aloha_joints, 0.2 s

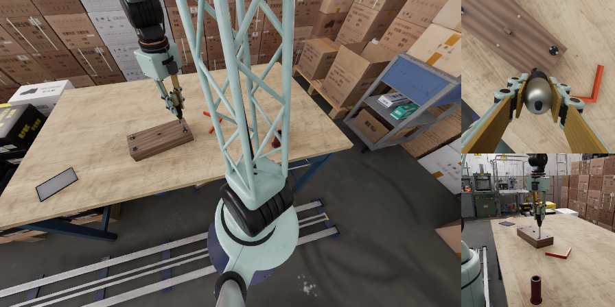R joints 24 14 128 0 37 -24, 519 -220 215, 2 -1 -100, 0 -100 1, 35. Torso joints 9. Base. Camera 16 148 668, 29 -49 -82, -86 -51 0
[0.421, 0.251, 2.229, -0.006, 0.642, -0.413, 0.20, 0.009, 0.000, 0.000, 0.000]

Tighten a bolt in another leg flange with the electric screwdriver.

[0.424, 0.255, 2.230, 0.007, 0.637, -0.427, 0.13, 0.009, 0.000, 0.000, 0.000]
